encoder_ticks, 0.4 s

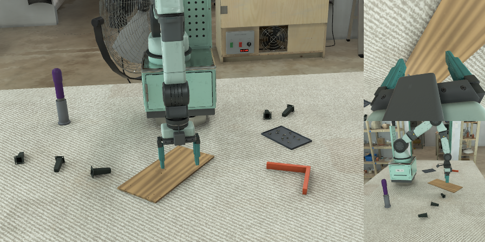R joints -2 51 0 117 -1 12 -2, 414 -12 49, 0 0 -100, 9 -100 0, 94. Camera 1819 -7 840, -91 0 -42, 3 100 -4
2022,2629,2051,3375,2036,2186,2024,94

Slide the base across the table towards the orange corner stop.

2031,2624,2030,3399,2123,2167,2122,94
